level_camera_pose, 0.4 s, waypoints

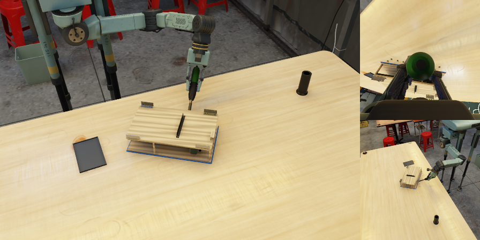R 31 871 1133, -17 89 -41, 98 13 -13, 30. Base. Camera 1713, -2 68 73, 100 3 0
R508718533483589459598513487030 B500500500

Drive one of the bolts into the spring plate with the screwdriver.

R508717533466586463592539507001
